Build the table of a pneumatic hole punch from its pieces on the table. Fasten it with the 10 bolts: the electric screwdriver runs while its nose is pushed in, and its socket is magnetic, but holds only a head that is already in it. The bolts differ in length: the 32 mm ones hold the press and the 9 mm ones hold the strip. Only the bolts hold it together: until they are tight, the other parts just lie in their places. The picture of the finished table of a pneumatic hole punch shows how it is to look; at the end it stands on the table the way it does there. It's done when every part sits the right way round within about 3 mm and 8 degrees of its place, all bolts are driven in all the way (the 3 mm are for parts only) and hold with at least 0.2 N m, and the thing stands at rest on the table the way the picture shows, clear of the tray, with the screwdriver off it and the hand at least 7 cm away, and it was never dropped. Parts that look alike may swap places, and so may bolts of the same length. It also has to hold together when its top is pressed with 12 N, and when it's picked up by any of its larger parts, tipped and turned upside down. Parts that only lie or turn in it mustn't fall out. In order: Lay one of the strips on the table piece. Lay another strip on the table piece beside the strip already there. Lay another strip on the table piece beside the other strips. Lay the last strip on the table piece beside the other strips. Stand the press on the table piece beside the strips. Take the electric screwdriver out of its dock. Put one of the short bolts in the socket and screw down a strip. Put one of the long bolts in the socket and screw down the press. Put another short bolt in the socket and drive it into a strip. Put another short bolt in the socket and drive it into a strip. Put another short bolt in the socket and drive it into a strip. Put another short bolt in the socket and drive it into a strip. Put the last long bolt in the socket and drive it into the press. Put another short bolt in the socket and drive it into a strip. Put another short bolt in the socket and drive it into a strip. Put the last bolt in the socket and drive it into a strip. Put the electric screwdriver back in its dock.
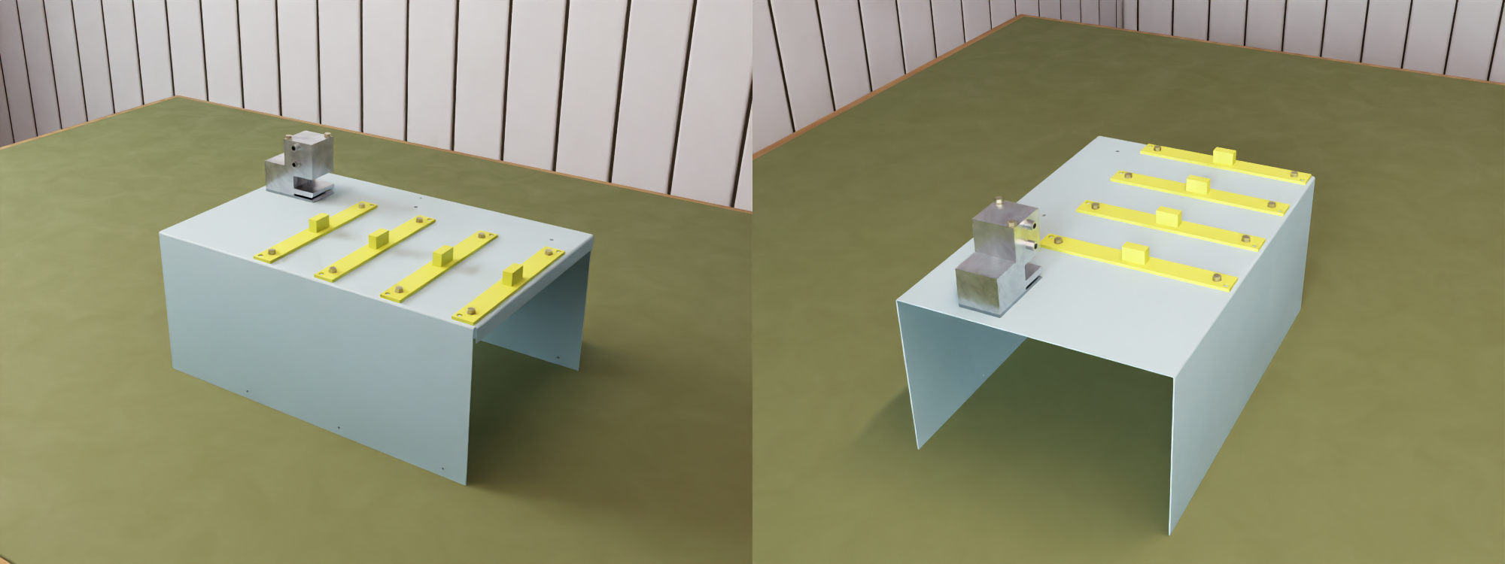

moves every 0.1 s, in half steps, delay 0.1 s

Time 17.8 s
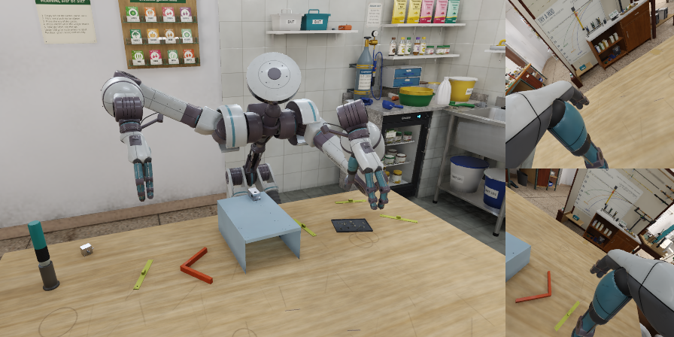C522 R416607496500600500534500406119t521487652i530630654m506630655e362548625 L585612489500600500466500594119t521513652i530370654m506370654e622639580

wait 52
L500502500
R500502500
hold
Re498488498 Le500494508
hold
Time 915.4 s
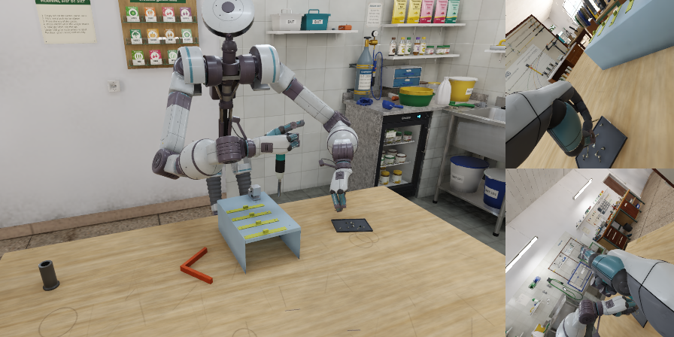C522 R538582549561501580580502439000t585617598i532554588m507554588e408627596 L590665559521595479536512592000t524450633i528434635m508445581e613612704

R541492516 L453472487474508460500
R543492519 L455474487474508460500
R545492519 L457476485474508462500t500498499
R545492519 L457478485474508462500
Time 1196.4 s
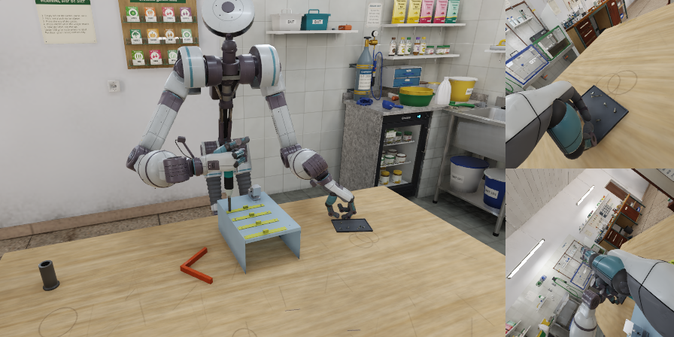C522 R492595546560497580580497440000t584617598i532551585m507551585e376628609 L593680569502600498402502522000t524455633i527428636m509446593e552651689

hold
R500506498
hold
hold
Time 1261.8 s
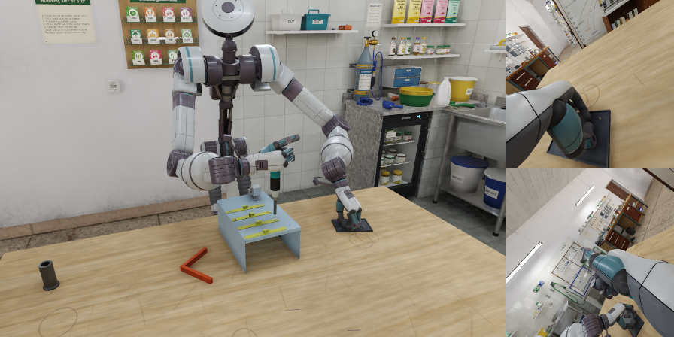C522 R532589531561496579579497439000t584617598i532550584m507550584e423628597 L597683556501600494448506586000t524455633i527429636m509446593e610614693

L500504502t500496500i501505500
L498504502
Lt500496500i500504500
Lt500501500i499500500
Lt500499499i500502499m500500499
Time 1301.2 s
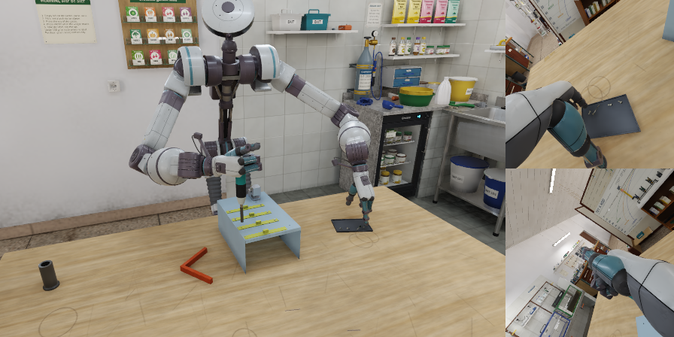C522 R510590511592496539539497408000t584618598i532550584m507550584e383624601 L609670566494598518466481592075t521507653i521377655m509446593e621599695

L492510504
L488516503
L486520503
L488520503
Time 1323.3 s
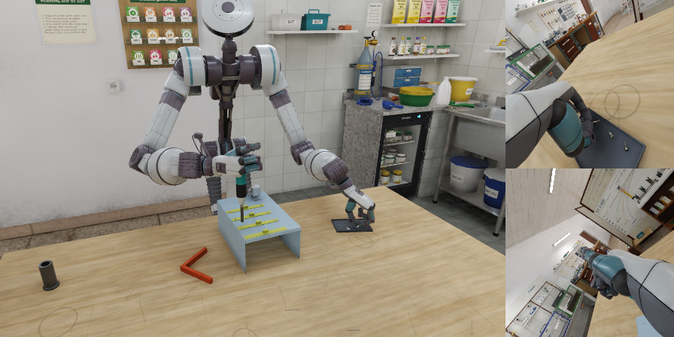C522 R511590511592496539539497408000t584618598i532550584m507550584e383624601 L610681557504600496411505545000t524451633i528435635m509445581e567645685

R527490522500494502500 L496470500500502498500
R536488528500492504500 L494462500502506494500
R540486532498490504500 L492456500503510488500
R544486535498490502500e517494487 L488454497503516480500
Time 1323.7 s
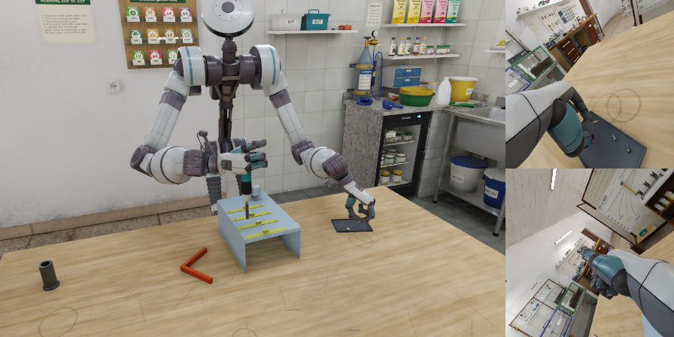C522 R516588515591497542542497409000t584618598i532550584m507550584e384624600 L610675557506600496412507546000t524451633i528435635m509445581e568644684

R544484535500490502500 L482456497504522474500
R544484535500490502500 L474460496504526470500
R542484535498490502500 L466464494504530466500
R544486537498488502500 L460472494504532464500e529492526
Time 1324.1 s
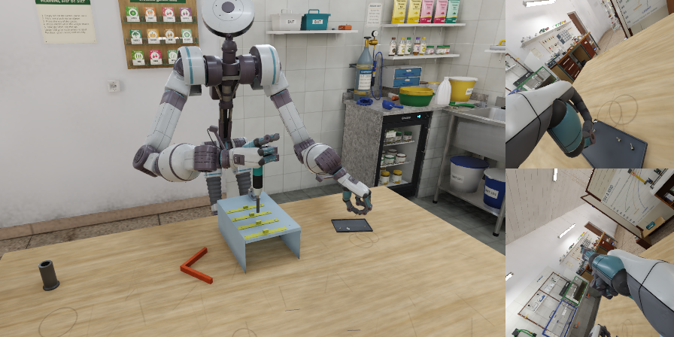C522 R524585522587497549548497413000t584618598i532550584m507550584e389624598 L607666556522598497421520558000t524451633i528435635m509445581e571643687

R544484537498488502500 L456476493504532462500
R546482537500490502500e523492485 L454476493502532462500
R546486535500490502500e523492485 L452476493502532464500
R546484535498490502500 L452478493504532464500
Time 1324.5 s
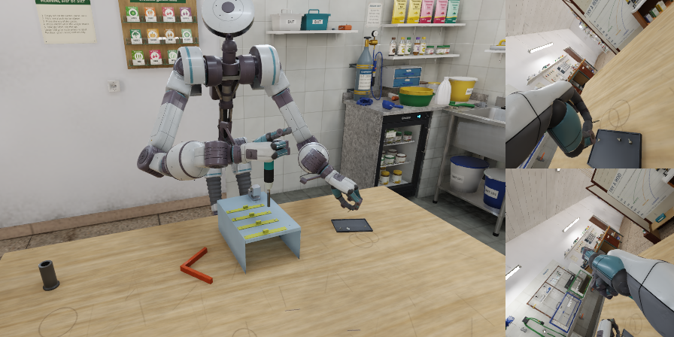C522 R533583530583497555555497417000t584618598i532550584m507550584e394624596 L600660554545589492443536574000t524451633i528435635m509445581e576642692

R546486533498488502500 L450482493504532464500
R546486535498488502500e529492486 L452482491504532464500
R546486535498490502500 L452480491504532464500
R546484535498490502500 L454480491504532464500
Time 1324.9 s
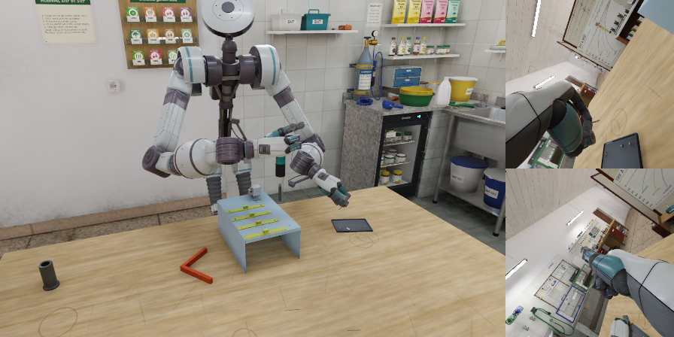C522 R542580537579497562562496421000t584618598i532550584m507550584e401623593 L590655552564575482472544585000t524451633i528435635m509445581e581640695

R546486535500490504500 L454482491504532464500e533480510
R546484535500490502500 L458482492502532462500
R546484535498490502500e533490486 L458480492502532462500
R546488537498490502500 L458482494504532464500
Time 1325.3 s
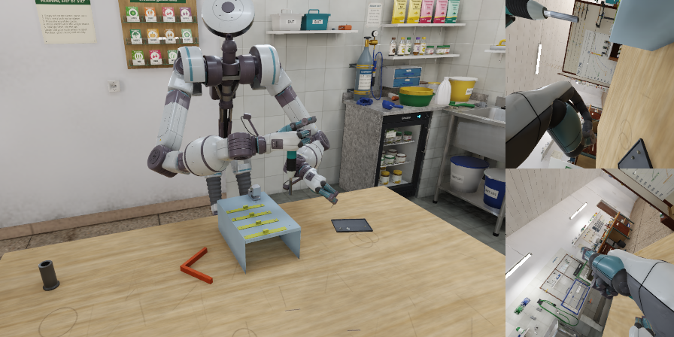C522 R553577545574497568568497426000t584618598i532550584m507550584e409622590 L581650549577554466507545589000t524451633i528435635m509445581e588635697

R544484537498490502500e533490488 L458478494504532464500
R544484537498490502500 L458478496504534464500
R546484537498490502500e537488486 L458478496504534464500
R546486535498490502500 L460480496504532464500
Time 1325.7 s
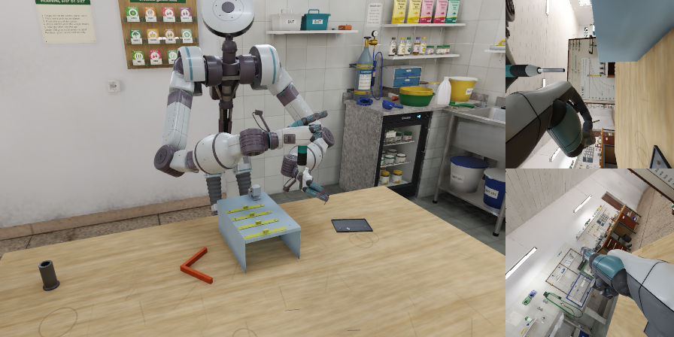C522 R560575552569497572572497431000t584618598i532550584m507550584e415621589 L573646548579538452534538586000t524451633i528435635m509445581e593631698

R546486535498490502500 L460480494504530464500
R540492532498490502500e535490492 L464480492504528468500e534466494
R534498528498492502500 L472482494504526472500
R525506519498494502500 L480488497503520480500
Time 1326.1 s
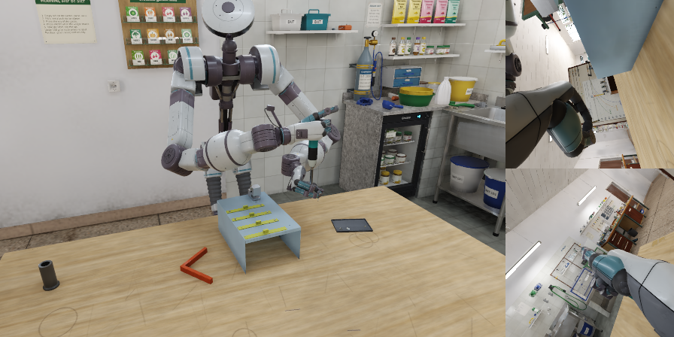C522 R569572559564497577577497436000t584618598i532550584m507550584e423619588 L565641546575520437559524577000t524451633i528435635m509445581e600626698

R517510515 L488494497503512486500
R508514508498498502500 L494494498500506492500
R502512504 L498496498500504496500
R500508500 L498498500
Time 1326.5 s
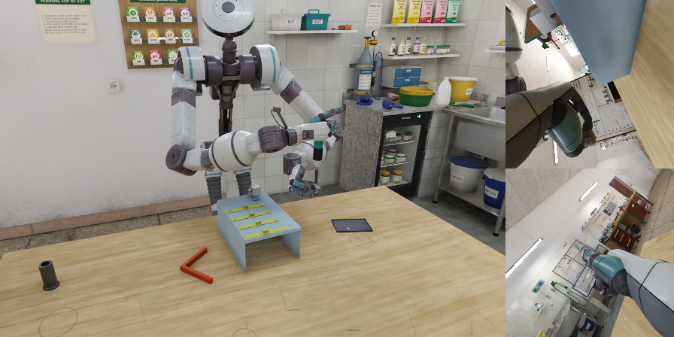C522 R573574562561498579579497439000t584618598i532550584m507550584e427620589 L561639545570512430568515571000t524451633i528435635m509445581e603622697

R500504500
hold
hold
hold
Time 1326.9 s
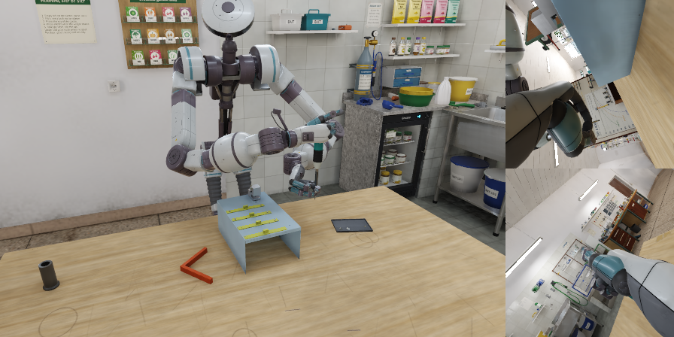C522 R573576562561498579579497439000t584618598i532550584m507550584e427620589 L561639545570512429569515571000t524451633i528435635m509445581e604622697

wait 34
R500500500
R500504500
R500514500e498502502
R500522502
R500524502
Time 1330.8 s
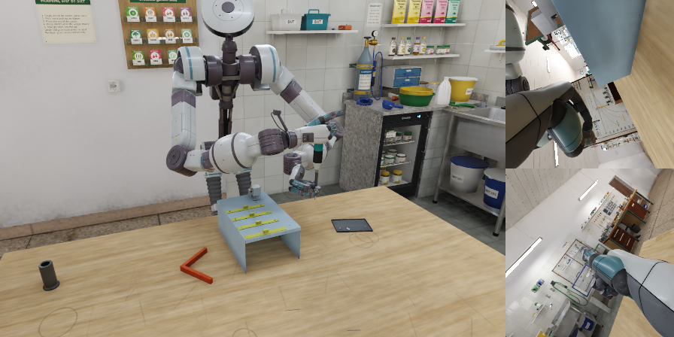C522 R573577562561498579579497439000t584618598i532550584m507550584e427621589 L561639545570512429569515571000t524451633i528435635m509445581e604622697

R502522502
R502518502
R502518502
R500514500
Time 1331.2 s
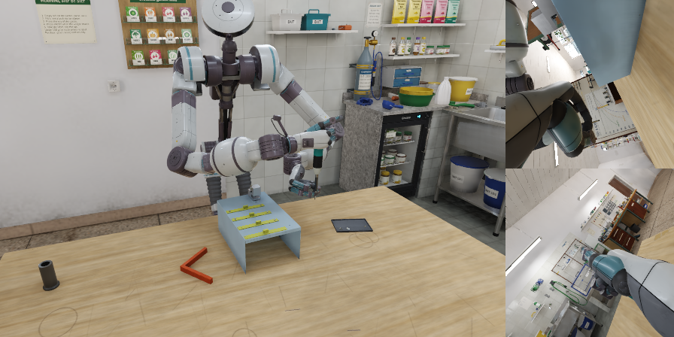C522 R574582562561498579579497439000t584618598i532550584m507550584e427623592 L561639545570512429569515571000t524451633i528435635m509445581e604622697

R502512500e498502502
R502512502 Lt501497499
R502514504 L500496500
R500512502
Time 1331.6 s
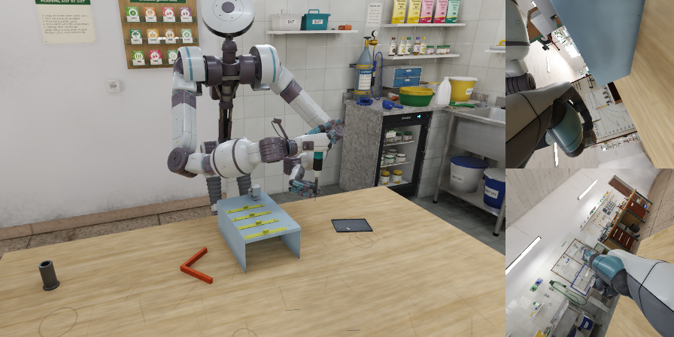C522 R574585562561498579579497439000t584618598i532550584m507550584e427624592 L561639545570512429569515571000t526451633i528435635m509445581e604622698

R500510502
hold
R498506500 Lt498497498
R498502498
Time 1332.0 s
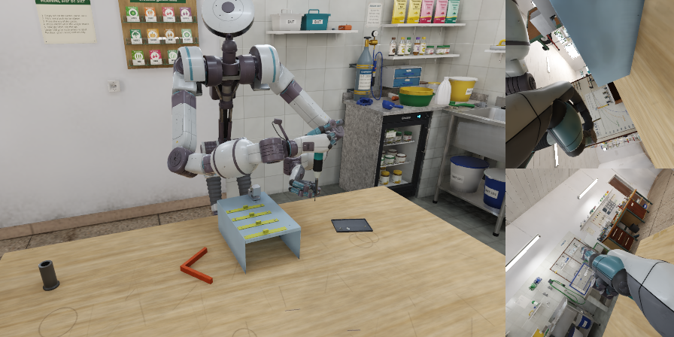C522 R574586563561500579579497439000t584618598i532550584m507550584e427624592 L561639545570512429569515571000t526451633i528436635m509445581e603622698

R498500498
R496496496
R496494496e500500500
R496492496
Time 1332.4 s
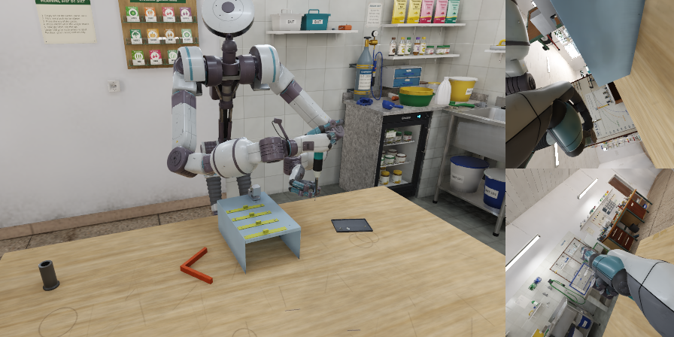C522 R574585563561500579579497439000t584618598i532550584m507550584e427623592 L561639545570512429569515571000t526450633i528436634m509445581e603622697

R498494498
R498496500
R500496500
hold
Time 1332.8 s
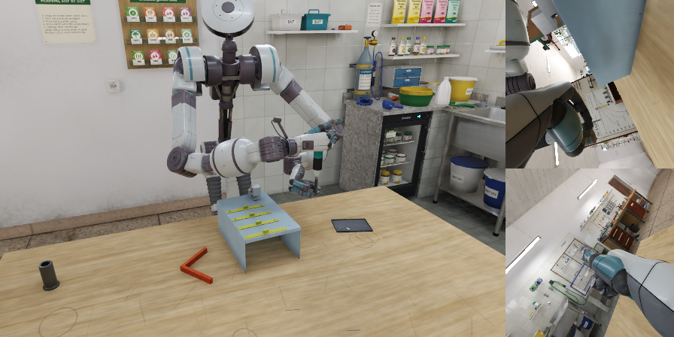C522 R574584562561498579579497439000t584618598i532550584m507550584e427623592 L561639545570512429569515571000t525450633i528436634m509445581e604622697

R500498500
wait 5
Lt500498499
L498502502m500500501
L498504502i500500501m500500502
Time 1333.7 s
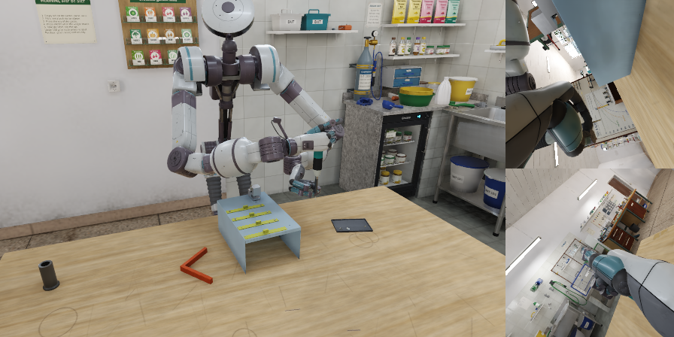C522 R574584562561498579579497439000t584618598i532550584m507550584e427624592 L561639545570512429569515571000t525450633i528436634m509445581e604622697

L498510500t500499499m500500503
L500514500m500500503
L500516500m500500503
L500512500
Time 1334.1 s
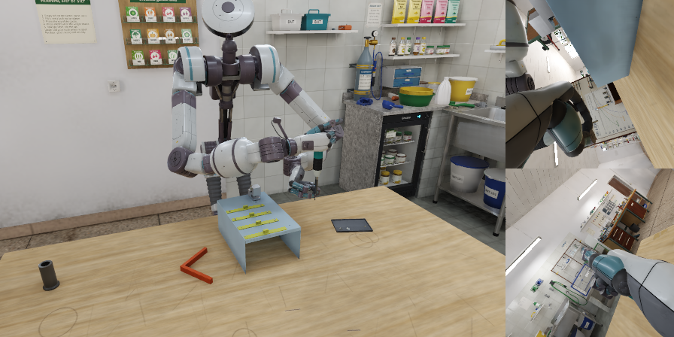C522 R574584562561497579579497439000t584618598i532550584m507550584e427624592 L561641545570512429569515571000t524451633i528436635m509445584e603622698

hold
L500502500m500500501
hold
Lt500498500m500500501
hold
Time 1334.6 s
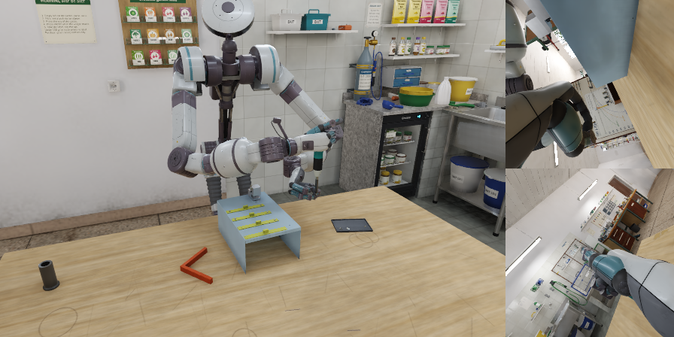C522 R574584562561497579579497439000t584618598i532550584m507550584e427624592 L561642545570512429569515571000t524451633i528436635m509445586e602623698

hold
hold
hold
Lm500500501
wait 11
Lt501499499
hold
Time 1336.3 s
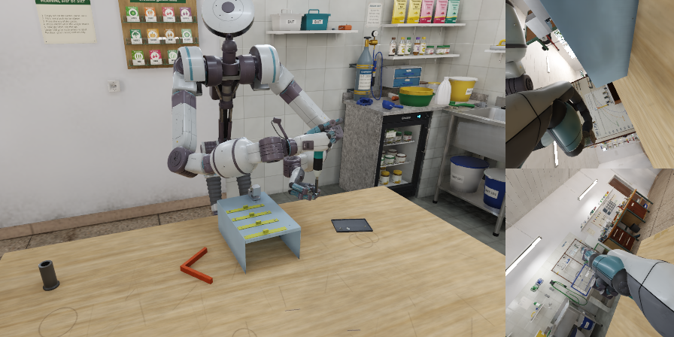C522 R574584562561498579579497439000t584618598i532550584m507550584e427624592 L561642545570512429569515571000t524450634i528435636m509445588e602623698

hold
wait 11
L500502500
Lt500499500
Lt500501500i500499500
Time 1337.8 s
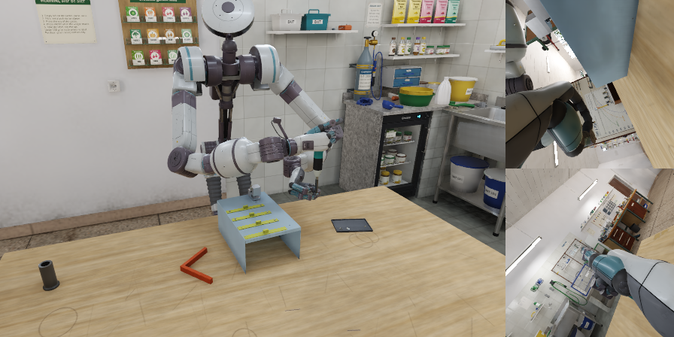C522 R574584562561497579579497439000t584618598i532550584m507550584e427624592 L561642545570512429569515571000t524451633i528435635m509445588e602623698

hold
Lt500501500i500499500
Lt500502500i500498500
Lt500503500i499497500
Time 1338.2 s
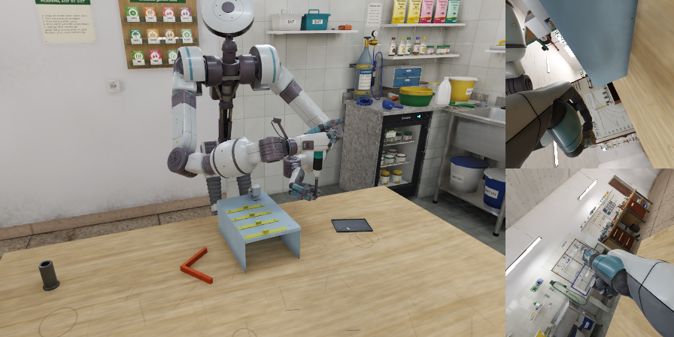C522 R574584562561498579579497439000t584618598i532550584m507550584e427624592 L561642545570512429569515571000t524452634i528434636m509445588e602623698

Lt500505500i499494500m500500502
Lt500503500m500500503
Lt500501500
Lm499500503
